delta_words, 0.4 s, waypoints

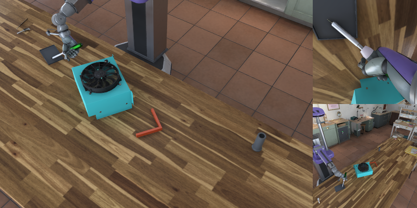R -488 1293 1381, 7 41 -91, 41 82 41, 0, tips 35 64 102, 19 32 74, 5 29 74, -8 26 68, -19 29 64. Base. Camera 1344, 0 77 63, 100 0 0

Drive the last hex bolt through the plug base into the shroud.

R left 40 near 1 cw 2t499501499i500499498r500500500l502500491 B500500500
